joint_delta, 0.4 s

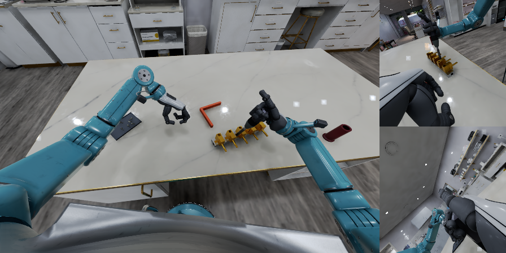R joints 24 36 -16 88 145 -71 -2, 439 -164 220, -50 83 26, 87 47 16, 0, tips 65 96 79, 22 32 67, 5 29 65. L joints 53 21 -35 84 80 -95 -27, 472 92 92, -40 -7 -91, -25 97 4, 8, tips 18 -30 106, 18 -64 108, 6 -43 74. Torso joints 250. Base. Camera 163 7 532, 57 6 -82, 10 -100 0

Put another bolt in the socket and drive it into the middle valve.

R495488497487498491488500t499500500i500504493m500506491 L444563533592440554633501t500500500i500501500m500500500 B500500500
